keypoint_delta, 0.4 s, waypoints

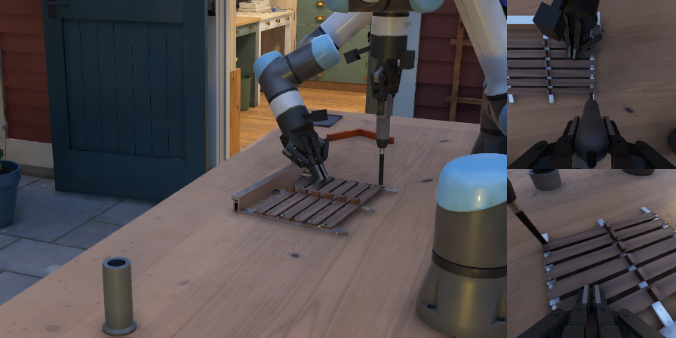R 150 474 1527, 40 76 -51, -79 0 -62, 6. L 286 317 1508, 0 100 -1, 50 1 87, 34. Camera 513, 0 29 96, 100 -1 0

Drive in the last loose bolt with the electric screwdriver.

R501503499503500504496500498 L507500501494500493504501510
